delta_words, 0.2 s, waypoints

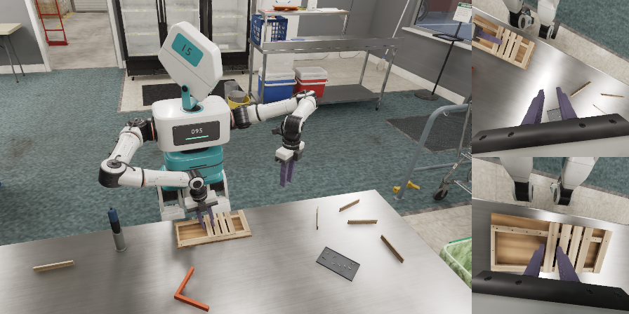R -94 1002 978, 17 98 4, 95 -18 24, 32. L 225 773 1005, 1 100 -1, 67 0 74, 32. Base. Camera 1035, 2 55 83, 100 -3 0

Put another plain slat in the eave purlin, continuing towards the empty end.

R up 3 L up 2 B500500500
